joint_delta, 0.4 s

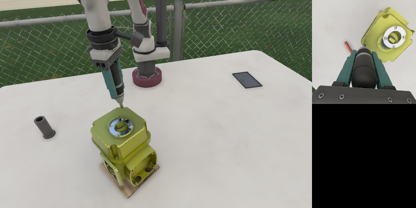R joints 20 34 65 -30 100 69, 438 -153 264, -3 3 -100, 87 -49 -5, 36. Camera 866 -125 561, -74 15 -65, 22 97 -4

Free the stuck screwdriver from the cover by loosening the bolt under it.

R501520467482542480490
